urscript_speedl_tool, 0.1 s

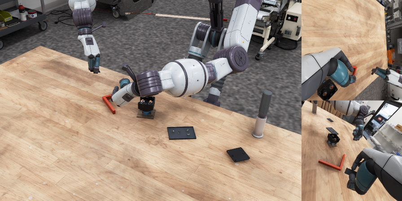R -248 808 1435, -2 100 -5, 31 -4 -95, 6, tips 24 40 134, 27 77 135, 9 55 79. L -111 767 1240, -18 20 96, 55 -79 27, 4, tips 21 -41 153, 24 -75 155, 9 -54 93. Base. Camera 1699, 1 56 83, 100 -3 0

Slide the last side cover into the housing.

speedl(in_tool([0.004, 0.158, -0.076, -0.11, -0.18, 0.61]), a=5) # right
rq_move(255) # right
set_thumb([0.000, 0.000, 0.000]) # right
set_index([0.000, 0.000, 0.000]) # right
set_middle([0.000, 0.000, 0.000]) # right
speedl(in_tool([0.110, -0.033, 0.022, -0.26, 0.62, -0.77]), a=5) # left
rq_move(247) # left
set_thumb([0.000, 0.000, 0.000]) # left
set_index([0.000, 0.000, 0.000]) # left
set_middle([0.000, 0.000, 0.000]) # left
set_base([0.000, 0.000, 0.00])
